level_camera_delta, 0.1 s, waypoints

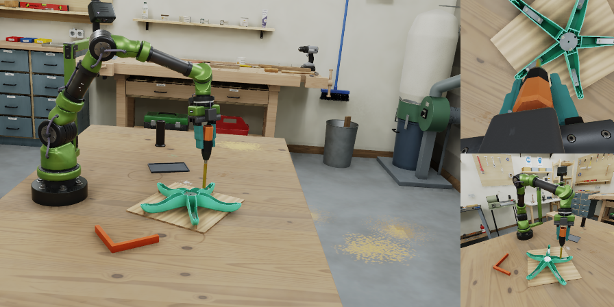R -49 431 1454, 11 99 -13, -78 0 -63, 36. Camera 626, 2 30 95, 100 -7 0

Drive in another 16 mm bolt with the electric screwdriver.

R498507503500500500490
